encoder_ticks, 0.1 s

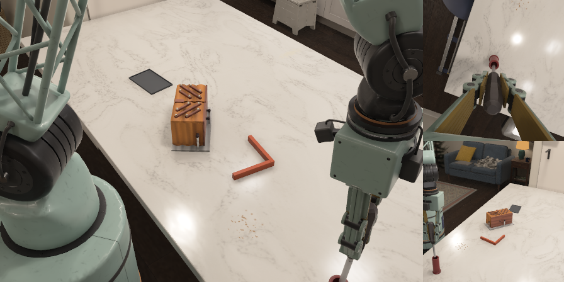R joints 83 19 131 -5 25 33, 80 -552 253, -2 -8 -100, 92 -38 1, 28. Torso joints 111. Base. Camera -384 -426 822, 73 20 -65, 26 -97 0
2997,2269,3542,1994,2334,2425,28,111,0,0,2048

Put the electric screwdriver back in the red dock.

2995,2284,3555,1988,2305,2433,0,111,0,0,2048
